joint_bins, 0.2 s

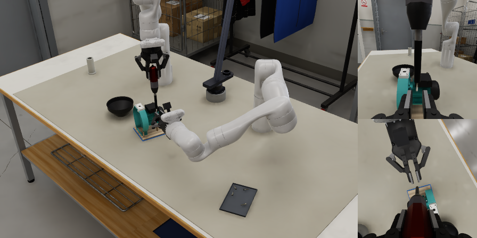R joints 39 39 -15 45 9 97 6, 461 78 343, 0 0 -100, 83 -56 0, 30. L joints -40 84 -65 88 -11 65 112, 473 116 168, -34 -93 -13, -94 34 3, 14. Camera 1416 1238 1095, -57 -61 -54, -71 70 -4

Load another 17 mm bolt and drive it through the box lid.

123 123 128 132 127 129 132 57 130 117 135 128 123 130 106 51
